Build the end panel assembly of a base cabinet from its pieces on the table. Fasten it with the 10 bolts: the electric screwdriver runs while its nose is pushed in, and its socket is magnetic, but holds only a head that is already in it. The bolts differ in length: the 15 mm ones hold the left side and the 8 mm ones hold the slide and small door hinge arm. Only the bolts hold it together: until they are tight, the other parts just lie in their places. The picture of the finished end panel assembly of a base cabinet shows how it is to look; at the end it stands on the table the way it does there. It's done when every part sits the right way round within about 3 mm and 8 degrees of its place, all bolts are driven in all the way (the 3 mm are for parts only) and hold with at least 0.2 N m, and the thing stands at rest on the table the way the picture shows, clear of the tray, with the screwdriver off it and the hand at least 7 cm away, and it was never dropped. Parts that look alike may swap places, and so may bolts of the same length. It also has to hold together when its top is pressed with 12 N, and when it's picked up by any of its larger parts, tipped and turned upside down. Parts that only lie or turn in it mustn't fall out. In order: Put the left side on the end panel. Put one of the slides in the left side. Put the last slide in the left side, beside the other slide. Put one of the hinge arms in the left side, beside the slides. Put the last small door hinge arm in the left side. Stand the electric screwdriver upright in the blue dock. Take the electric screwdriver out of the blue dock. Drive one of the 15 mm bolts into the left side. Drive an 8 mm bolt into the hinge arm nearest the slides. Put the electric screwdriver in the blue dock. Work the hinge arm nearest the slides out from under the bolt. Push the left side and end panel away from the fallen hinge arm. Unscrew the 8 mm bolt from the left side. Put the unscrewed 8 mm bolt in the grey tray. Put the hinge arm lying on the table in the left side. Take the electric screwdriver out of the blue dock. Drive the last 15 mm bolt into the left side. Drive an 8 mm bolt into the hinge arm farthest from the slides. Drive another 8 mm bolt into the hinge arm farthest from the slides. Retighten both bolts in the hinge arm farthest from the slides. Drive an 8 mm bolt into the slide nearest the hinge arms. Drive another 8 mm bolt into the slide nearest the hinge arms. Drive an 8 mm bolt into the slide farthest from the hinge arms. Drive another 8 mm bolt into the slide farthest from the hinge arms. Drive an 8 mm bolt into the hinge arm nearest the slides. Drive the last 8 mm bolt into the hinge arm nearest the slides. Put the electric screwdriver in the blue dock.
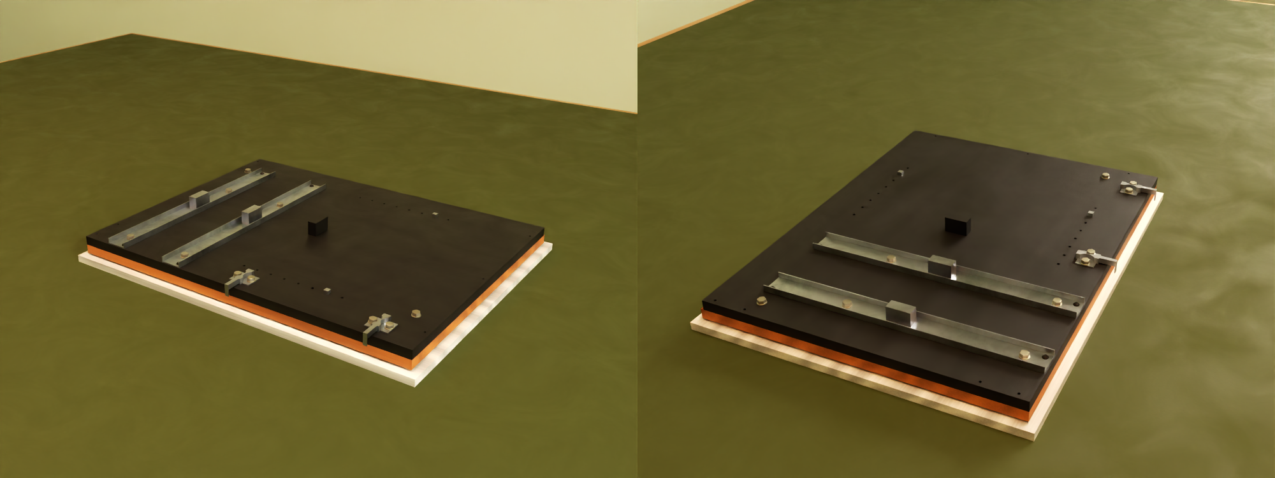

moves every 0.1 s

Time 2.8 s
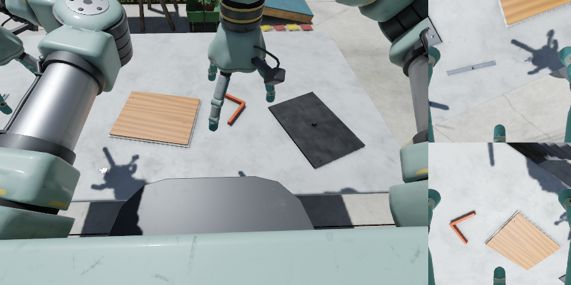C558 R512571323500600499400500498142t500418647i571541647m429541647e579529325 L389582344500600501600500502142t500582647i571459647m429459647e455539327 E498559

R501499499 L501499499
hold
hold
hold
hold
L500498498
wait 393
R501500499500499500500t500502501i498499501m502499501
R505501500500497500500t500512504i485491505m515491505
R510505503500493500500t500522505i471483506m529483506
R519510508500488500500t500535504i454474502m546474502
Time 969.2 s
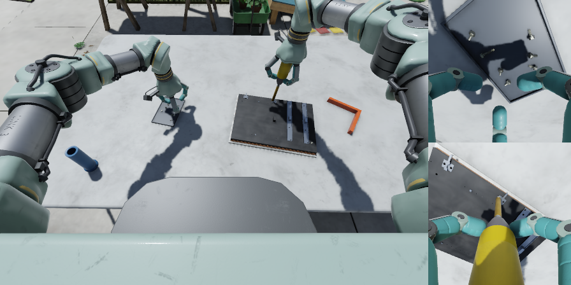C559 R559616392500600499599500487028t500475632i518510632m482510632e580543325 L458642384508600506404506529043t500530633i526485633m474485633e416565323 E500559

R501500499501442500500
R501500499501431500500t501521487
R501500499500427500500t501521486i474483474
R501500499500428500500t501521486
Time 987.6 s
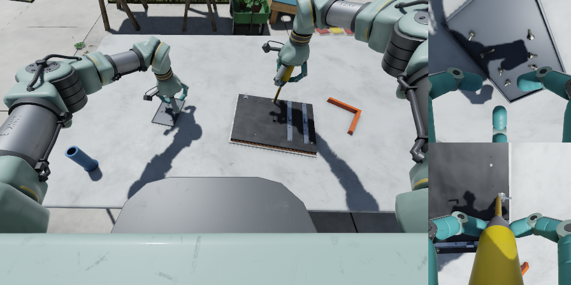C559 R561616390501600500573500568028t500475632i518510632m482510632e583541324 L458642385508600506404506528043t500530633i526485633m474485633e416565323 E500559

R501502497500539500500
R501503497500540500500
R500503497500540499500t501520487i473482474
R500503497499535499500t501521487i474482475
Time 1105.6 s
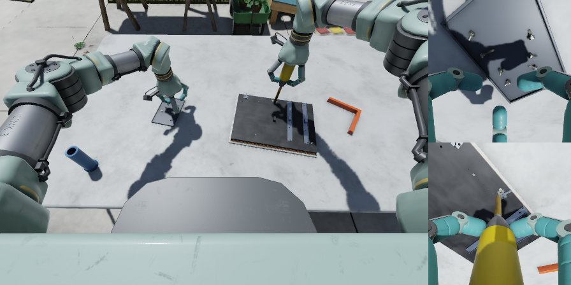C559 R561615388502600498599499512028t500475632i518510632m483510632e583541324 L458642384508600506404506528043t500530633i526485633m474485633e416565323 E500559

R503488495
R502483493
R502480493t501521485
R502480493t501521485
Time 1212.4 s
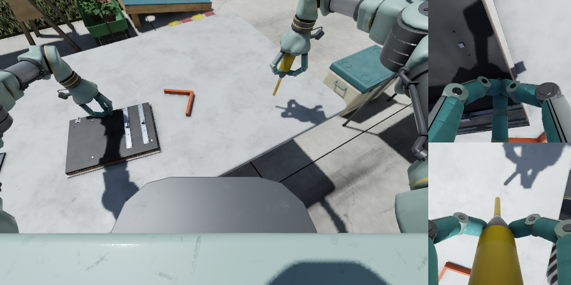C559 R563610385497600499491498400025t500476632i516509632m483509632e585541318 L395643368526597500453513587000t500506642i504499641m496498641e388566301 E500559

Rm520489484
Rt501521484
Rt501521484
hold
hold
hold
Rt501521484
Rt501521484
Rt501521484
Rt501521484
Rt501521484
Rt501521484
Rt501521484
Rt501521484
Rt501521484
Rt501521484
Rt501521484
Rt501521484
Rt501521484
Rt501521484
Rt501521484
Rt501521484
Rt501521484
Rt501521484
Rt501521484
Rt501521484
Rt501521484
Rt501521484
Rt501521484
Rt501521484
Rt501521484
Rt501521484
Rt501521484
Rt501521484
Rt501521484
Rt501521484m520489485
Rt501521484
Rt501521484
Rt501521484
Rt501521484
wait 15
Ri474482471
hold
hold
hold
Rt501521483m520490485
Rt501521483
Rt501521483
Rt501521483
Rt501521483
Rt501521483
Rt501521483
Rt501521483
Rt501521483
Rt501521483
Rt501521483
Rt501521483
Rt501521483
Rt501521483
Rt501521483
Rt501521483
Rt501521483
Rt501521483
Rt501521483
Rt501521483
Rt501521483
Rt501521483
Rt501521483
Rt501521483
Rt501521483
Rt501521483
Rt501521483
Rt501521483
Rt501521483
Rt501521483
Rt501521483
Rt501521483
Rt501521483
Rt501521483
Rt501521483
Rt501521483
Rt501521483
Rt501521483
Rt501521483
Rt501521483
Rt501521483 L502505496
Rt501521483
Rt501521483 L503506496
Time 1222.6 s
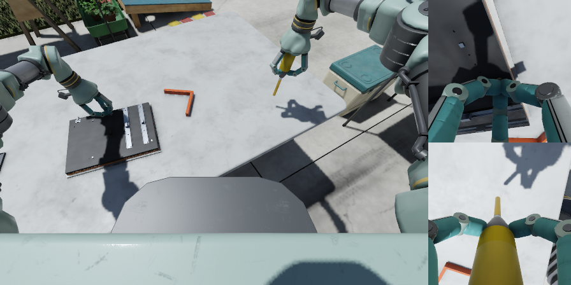C559 R563610385497600499491498400025t500476632i516509632m483509632e585541318 L395643368526597500453513587000t500506642i504499641m496498641e388566300 E500559

Rt501521483 L503507496
Rt500522485i473485475m528484473 Lm517509488
Rt500524484i473486475m531481470 Li485507490m516508490
Li486508490
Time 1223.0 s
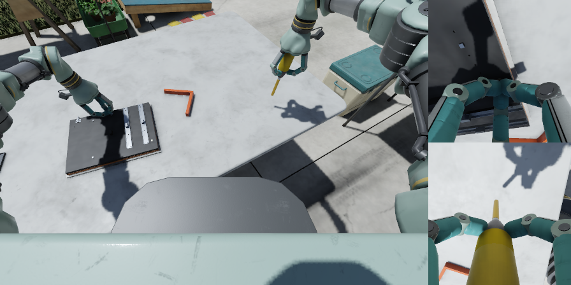C559 R563610385497600499491498400024t500477633i515506632m483513635e585541318 L395643368526597500453513587000t500506643i503499641m495499641e388566300 E500559

Li485508489m517507489
Ri473487474 Lt500487492
Rt500524482m530479468
hold
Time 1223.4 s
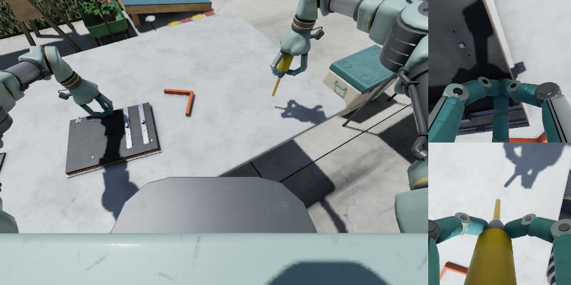C559 R563610385497600499491498400024t500477634i514506632m483512635e585541318 L395643368526597500453513587000t500506643i503499641m495500641e388566300 E500559

hold
Ri473487475
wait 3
Rt500524481
L502506497
L503507497
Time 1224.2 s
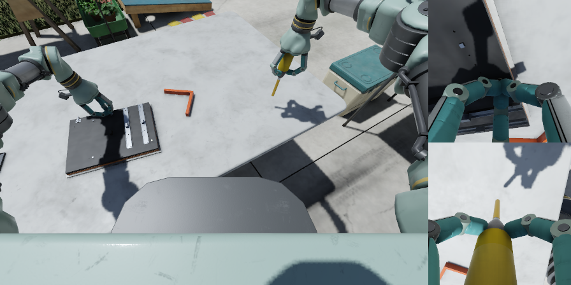C559 R563610385497600499491498400024t500477634i514506632m483512635e585541318 L395643368526597500453513587000t500506643i503499641m495500641e388566300 E500559

L503508497
Ri473488475
L503509497
hold
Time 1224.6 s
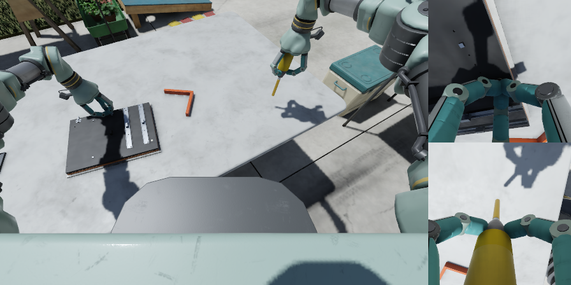C559 R563610385497600499491498400023t500477634i513506632m483512635e585541318 L395643368526597500453513587000t500506643i503499640m495500641e388566301 E500559

hold
Rm529479469
hold
hold
hold
Ri474488475m529478469
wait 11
Rt500525480
Ri474488476
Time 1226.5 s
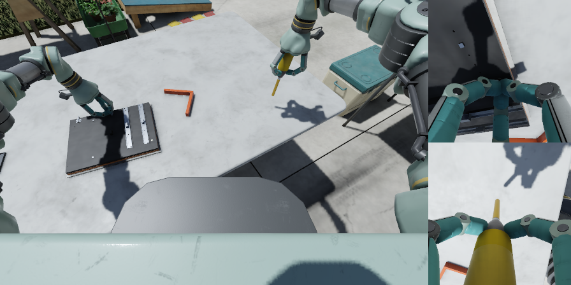C559 R563610385497600499491498400023t500477634i513506632m483512635e585541319 L395643368526597500453513587000t500506643i503499640m495500641e388566301 E500559

Rm528477469
hold
hold
hold
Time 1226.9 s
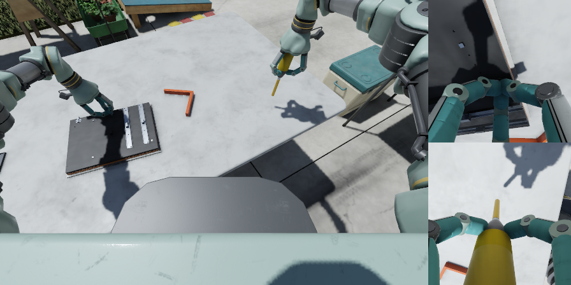C559 R563610385497600499491498400023t500477634i513506632m483512635e585541319 L395643368526597500453513587000t500506643i503499640m495500641e388566301 E500559

hold
hold
hold
Ri475488476
hold
hold
hold
hold
Rt500525479
hold
hold
hold
hold
hold
Ri475488477
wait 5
Ri476488477
Rm528477469
hold
hold
Rt500525478
hold
hold
Rt500525479i476488478
hold
hold
Rt500525478m528476469
hold
hold
L502507497
L502504496
L501500496
L500495496
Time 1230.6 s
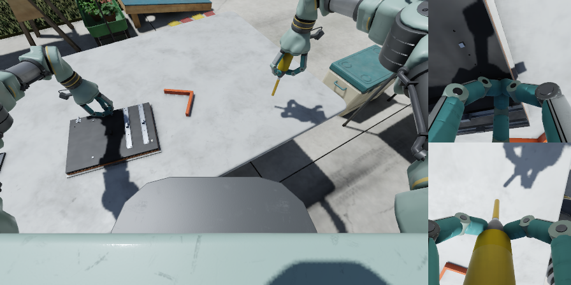C559 R563610385497600498491498400022t500477634i512506632m483511635e585541318 L395643368526597500453513587000t500507643i503499640m495500641e388566301 E500559

Ri478488479 L500486497
L501476497
L502465498
L503460497m517507488
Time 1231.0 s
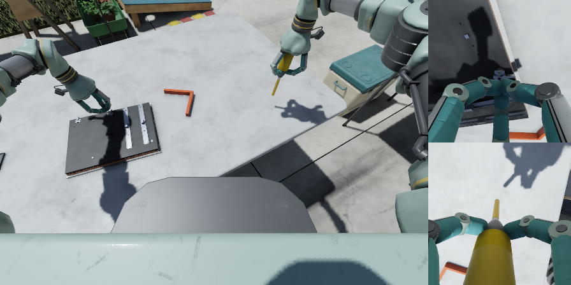C559 R563610385497600498491498400022t500477634i512506632m483511635e586541317 L396638367526597499453513587000t500506643i503499641m495500641e386563299 E500559

Ri478488480 L501499498
L501511498
hold
hold
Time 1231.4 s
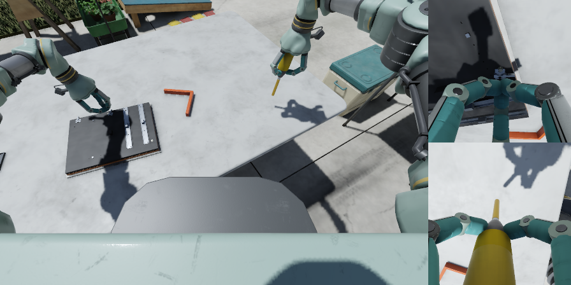C559 R563610385497600498491498400022t500477634i512506632m483511635e585541318 L396638367526597499453513587000t500506643i503499641m495500641e386562299 E500559

hold
hold
hold
hold
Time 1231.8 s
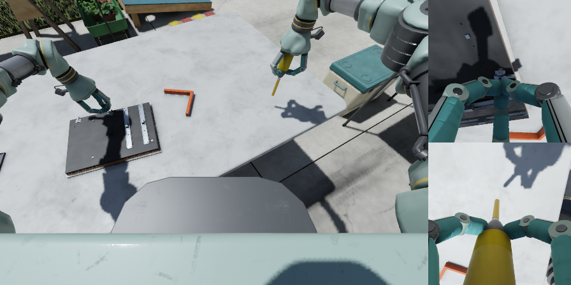C559 R563610385497600499491498400022t500477634i512506632m483511635e585541318 L396638367526597499453513587000t500506643i503499641m495500641e386563299 E500559

L501498498
Ri479488481 L501494498
L501488498
L501478497501500500500
L502470497
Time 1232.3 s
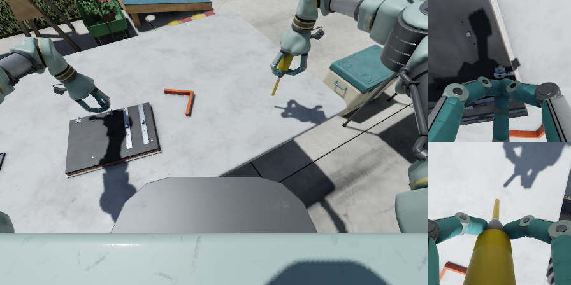C559 R563610385497600498491498400022t500477634i512506632m483511635e585541317 L396637367526597499453513587000t500506643i503499641m495500641e386561298 E500559

L503468496
L503470497
L502479497
hold
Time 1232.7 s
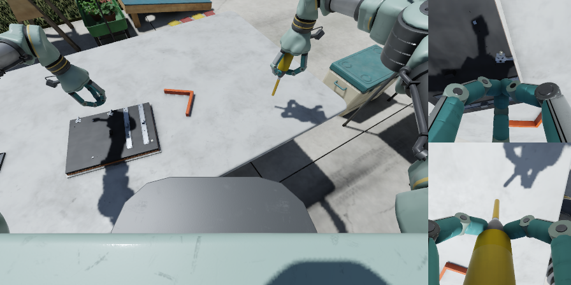C559 R563610385497600499491498400022t500477634i512506632m483511635e585541318 L396628367526597500453512588000t500506643i503499641m495500641e383557297 E500559

Ri479489482
hold
Rt500525477
hold
Rm528476469
hold
Ri480488482
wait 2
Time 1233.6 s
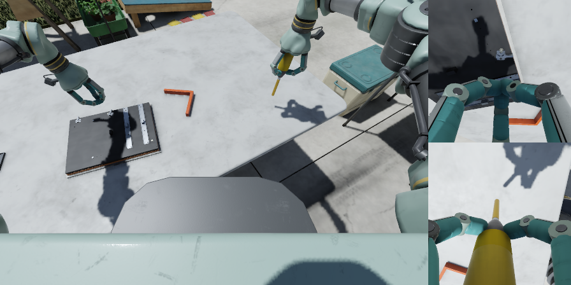C559 R563610385497600498491498400022t500477634i512506632m483511635e585541318 L396627367526597500453513588000t500506643i503499641m495500641e383556297 E500559

Ri480489483
hold
hold
hold
hold
hold
hold
hold
Ri481489484
hold
hold
Rm528475469
hold
hold
hold
hold
hold
Rm528475468
hold
Ri482489485
hold
Rt500526476
hold
hold
hold
hold
hold
Rm527475469
Ri482489486
hold
Rm528475468
hold
Ri483489486
Rm527475469
hold
Rm527475468
hold
hold
hold
Ri483489487
hold
hold
hold
hold
Ri484489487
hold
hold
Rm527474468
Rt500526475
hold
Ri484489488m527474469
hold
hold
Rm527474468
hold
hold
hold
hold
Ri485490488
hold
hold
hold
hold
hold
Ri485490489
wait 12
Ri486489489
hold
hold
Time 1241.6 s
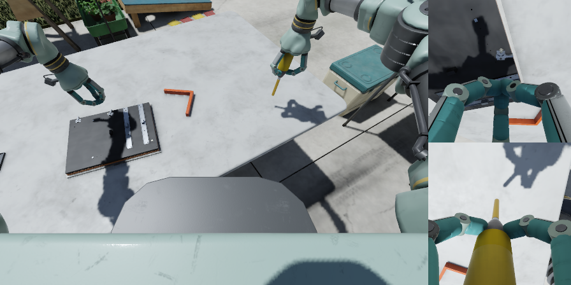C559 R563610385497600498491498400022t500477634i512505633m483511635e585541318 L396627367526597500453513588000t500506643i503499641m495500641e383556297 E500559

hold
hold
hold
hold
hold
hold
hold
hold
hold
hold
hold
hold
hold
hold
hold
hold
hold
hold
hold
hold
hold
hold
hold
hold
hold
Ri486489490
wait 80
Ri487489490
hold
hold
hold
hold
hold
hold
hold
hold
hold
hold
hold
hold
hold
hold
hold
hold
hold
hold
hold
hold
hold
R500497498 L502497498
R501493498 L503495496
R501488498 L504492492500500501500
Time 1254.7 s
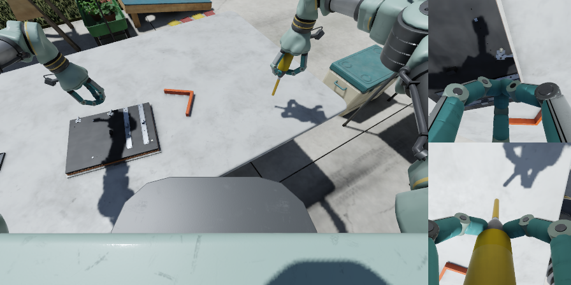C559 R563609385497600498491498400022t500477634i513505633m483511635e585541318 L396626367526597500453513588000t500506643i503499641m495500641e383556297 E500559

R501477498 L506485484500500503500
R500466498 L509479476500500504500
R500455497 L513471467500500505500
R501447497 L516464460500500506500
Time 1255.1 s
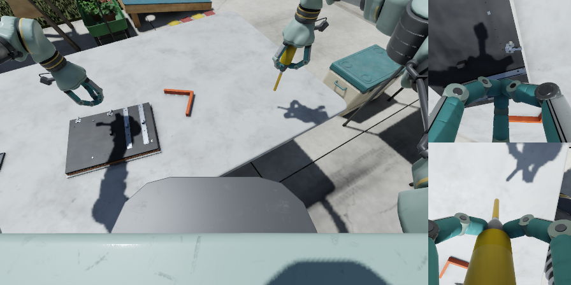C559 R563602385497600499491498400022t500477634i513505633m483511635e585536317 L398622361523597500453511588000t500506643i503499641m495500641e377552291 E500559

R501447497 L519460455500500507500
R501451497 L520458452500500507500
R501462498i486490490 L521456450500500507500
R501472498 L522455449499500507500
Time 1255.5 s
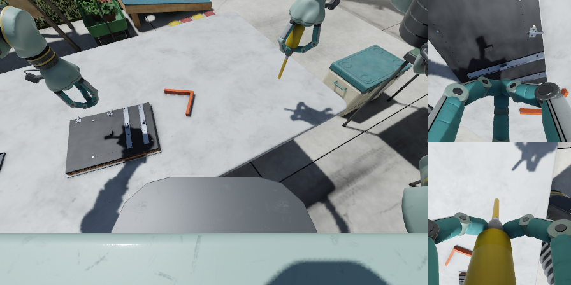C559 R563587385497600499491498400022t500477634i513505633m483511635e583528316 L404610348515599501452507588000t500506643i503499641m495500641e370546281 E500559

L522455449499500507500
R500490498 L522456449499500508500
L521457450499500508500
L520458452499500507500
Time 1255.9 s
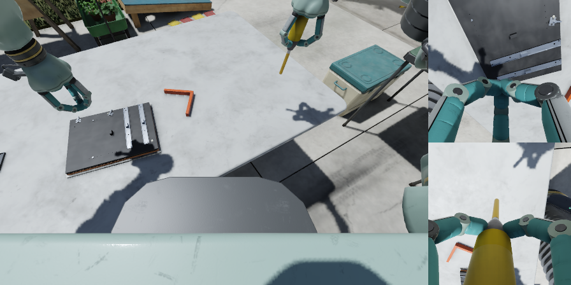C559 R563584385497600499491498400022t500477634i513505633m483511635e582526317 L409598335508600500452504587000t500506643i503499641m495500641e366540274 E500559

L517462456499500506500
R501498497 L514468462499500505500
L511476471500500504500
L508482479500500503500
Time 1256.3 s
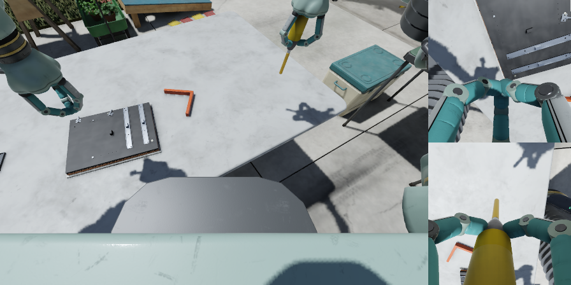C559 R563583385497600498491498400022t500477634i513505633m483511635e581526317 L414587321501600500451500587000t500506643i503499641m495500641e365536270 E500559

hold
hold
hold
hold
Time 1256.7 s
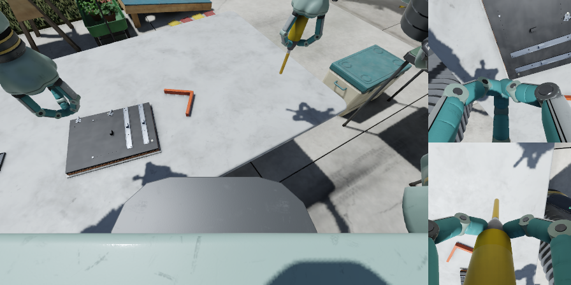C559 R563583385497600498491498400022t500477634i513505633m483511635e582526317 L415584318500600500451500587000t500506643i503499641m495500641e365535270 E500559

L501498498
hold
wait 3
B498504501
B493513505
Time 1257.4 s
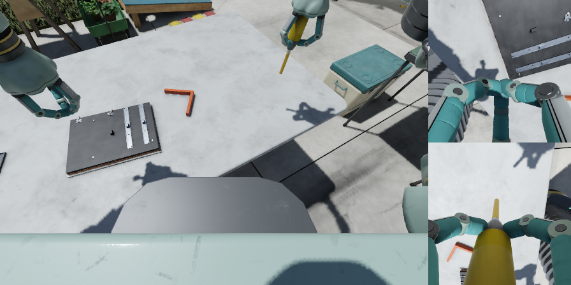C559 R562584385497600498491498400022t500477634i513505633m483511635e581526316 L414584318499600500451500587000t500506643i503499641m495500641e364535269 E500559

L499499498500500500500 B487524510
B481534514
B476544517
B471551520
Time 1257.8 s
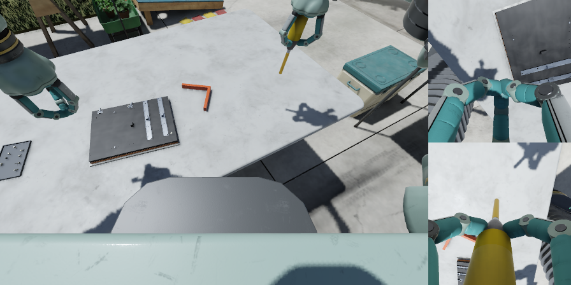C559 R556584388497600498493498400022t500477634i513505633m483511635e580527321 L409585318499600500449500586000t500506643i503499641m495500641e363536270 E500559

B468556523
B467559524
B467559524
B467557524
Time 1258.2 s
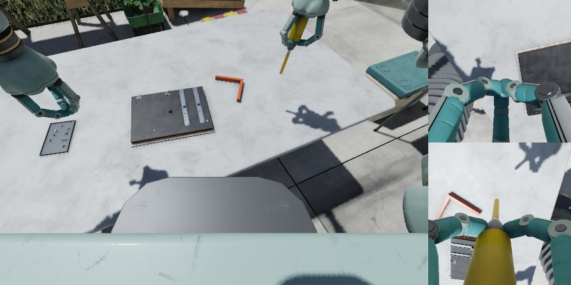C558 R559581389497600498491498400022t500477634i513505633m483511635e582524321 L411582320500600500451500587000t500506643i503499641m495500641e365533274 E500559

B469554523
B473549520
B478541516
B483531512
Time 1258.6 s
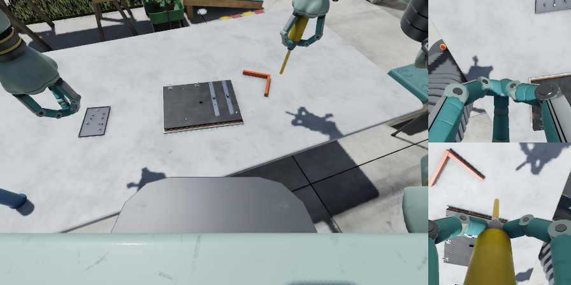C558 R557584390498600499491499400022t500477634i513505633m483511635e579528322 L409586323500600500451500587000t500506643i503499641m495500641e362536276 E500559

B489520508
B494510504
B497507503
B496513506
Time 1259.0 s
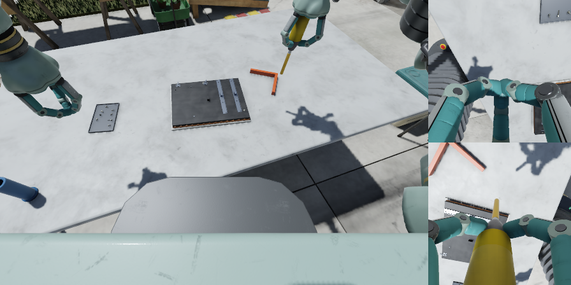C559 R563585390497600498491498400022t500477634i513505633m483511635e581528321 L415585323500600500451500587000t500506643i503499641m495500641e364536275 E500559

B492525510
B488537514
B484547518
B482554521
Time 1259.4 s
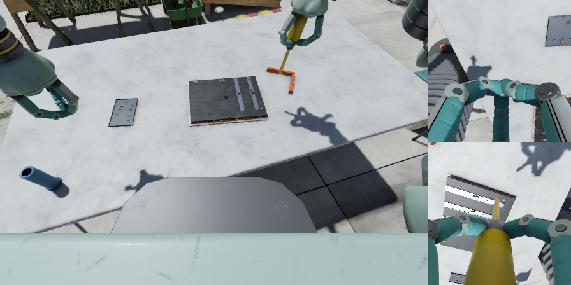C559 R552584389497600498491498400022t500477634i513505633m483511635e576526321 L405585321500600500451500587000t500506643i503499641m495500641e358536274 E500559

B480559523
B479561524
B478562525
B479561524
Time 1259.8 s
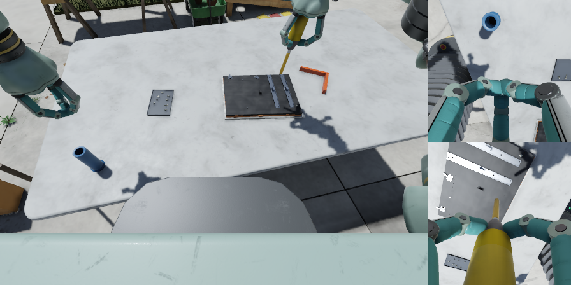C560 R557585388497600498492498400022t500477634i513505633m483511635e581528320 L410586318500600500450500586000t500506643i503499641m495500641e364537271 E500559

B480557523
B482551521
B485544518
B489535513
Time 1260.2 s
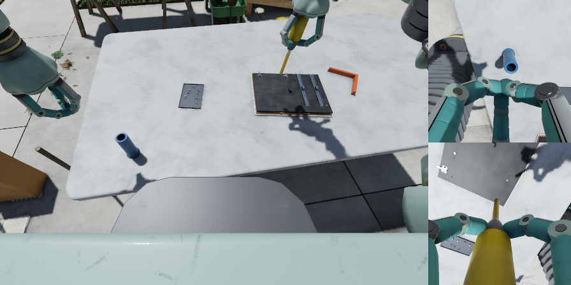C559 R558583390498600499491498400022t500477634i513505633m483511635e580527321 L410585322500600500451500587000t500506643i503499641m495500641e363535275 E500559

B492524509
B496512505
B499506503
B499511504
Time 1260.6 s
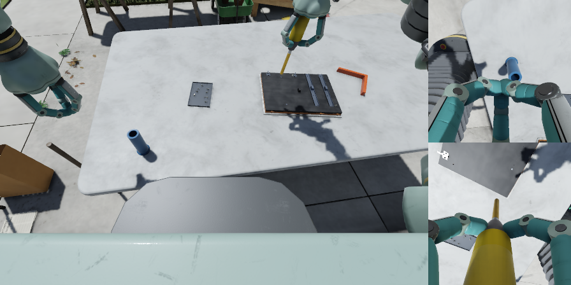C559 R562583391497600499490498400022t500477634i513505633m483511635e581526322 L414583324500600500451500587000t500506643i503499641m495500641e364534276 E500559

B497523508
B495534513
B494544517
B493553520
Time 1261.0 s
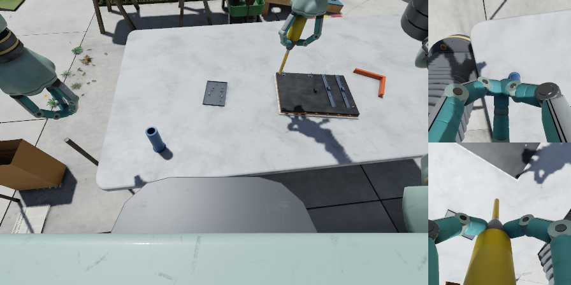C559 R555584389497600499492498400022t500477634i513505633m483511635e578527321 L408585320500600500450500587000t500506643i503499641m495500641e361536272 E500559

B492559521
B491561523
B491562524
B491562524
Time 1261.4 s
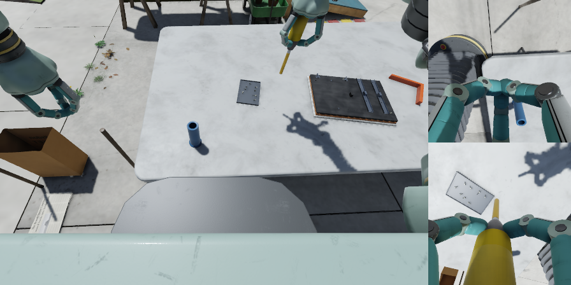C559 R556584390497600498492498400022t500477634i513505633m483511635e580526321 L409585320500600500450500587000t500506643i503499641m495500641e363535272 E500559

B492560522
B492555521
B493548518
B495539515
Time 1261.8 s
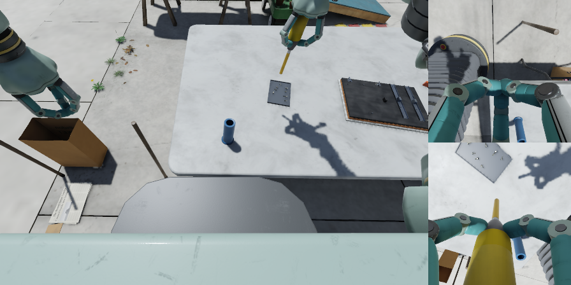C559 R561583387498600498492498400022t500477634i513505633m483511635e585527319 L414585318500600500450500586000t500506643i503499641m495500641e368535269 E500559

B496529511
B498518507
hold
hold
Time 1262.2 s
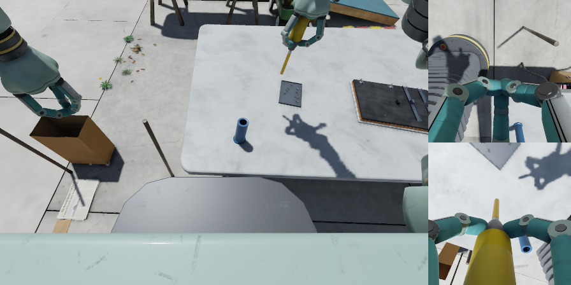C558 R558585392498600499490498400022t500477634i513505633m483511635e577528323 L410586325500600500452500588000t500506643i503499641m495500641e360536277 E500559

hold
hold
hold
hold
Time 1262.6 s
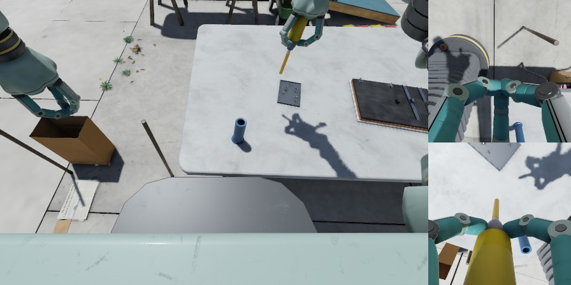C559 R561582392497600498491498400022t500477634i513505633m483511635e580525323 L413583325500600500451500587000t500506643i503499641m495500641e363534276 E500559

hold
hold
hold
L502498499
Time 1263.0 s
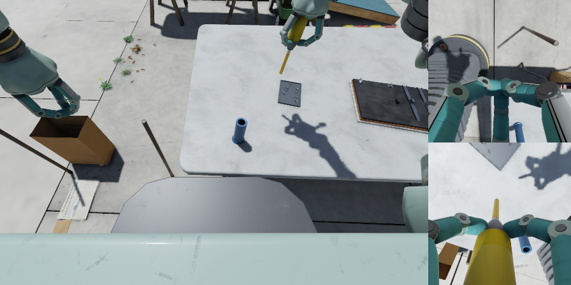C558 R557585391497600499490498400022t500477634i513505633m483511635e575528323 L408586325500600500452500587000t500506643i503499641m495500641e358536276 E500559

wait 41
Ri486491490
hold
hold
hold
hold
hold
hold
hold
hold
hold
hold
hold
hold
hold
hold
hold
hold
hold
hold
hold
hold
hold
hold
hold
hold
hold
hold
hold
hold
hold
hold
hold
hold
R498498495500498500500
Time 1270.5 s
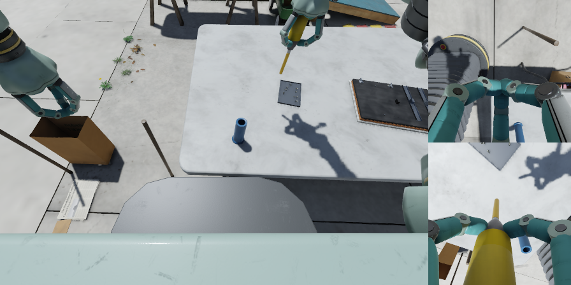C558 R557585391497600498490498400022t500477634i513505633m483511635e575528323 L408586325500600500452500587000t500506643i503499641m495500641e358536276 E500559

R496499491500496500500
R490499484501492500500
R484500477501488500500
R475500468501482500500
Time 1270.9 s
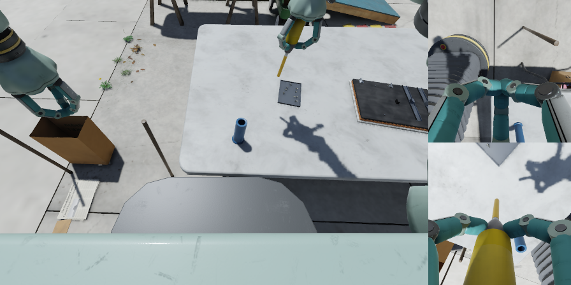C558 R553585387498600499499499400022t500477634i513505633m483511635e579527321 L408586325500600500452500587000t500506643i503499641m495500641e358536276 E500559

R468500459501477500500
R462501451501471500500
R457502446502468500500
R455504443502465499500
